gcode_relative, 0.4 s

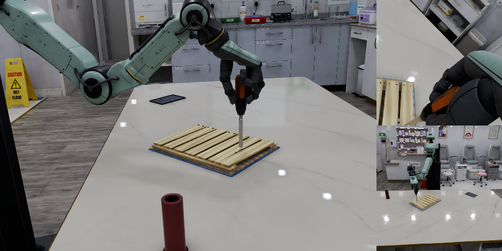R 775 1 188, 0 1 -100, 87 49 1, 19, tips 20 37 148, 31 74 150, 6 75 150, -14 52 67. Base. Camera 870 -999 445, -23 92 -32, 97 22 -5

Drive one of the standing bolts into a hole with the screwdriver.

G91 G1 X0.0 Y0.0 Z0.0 A0.0 B0.0 C0.0 S4.0
M100 (middle) 0.5 -1.3 -1.0
